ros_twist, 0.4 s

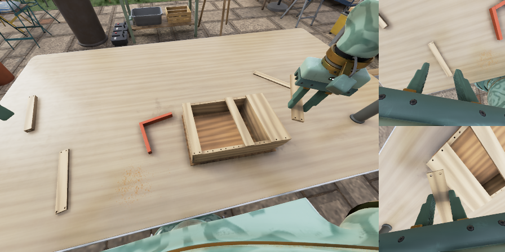R 392 -372 162, 1 -1 -100, 53 85 -1, 27. L 451 328 246, 0 0 -100, -50 -86 0, 48. Base. Head -12 57. Camera 201 -15 454, 53 -11 -84, -21 -98 0

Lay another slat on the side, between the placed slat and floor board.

right_twist: {linear: {x: -0.011, y: 0.221, z: 0.058}, angular: {x: 0.00, y: 0.00, z: 0.52}}
right_gripper: {position: 0.017}
left_twist: {linear: {x: 0.000, y: 0.000, z: 0.000}, angular: {x: 0.00, y: 0.00, z: 0.00}}
left_gripper: {position: 0.048}
cmd_vel: {linear: {x: 0.000, y: 0.000}, angular: {z: 0.000}}
head: {pan: 0.00, tilt: 0.00}
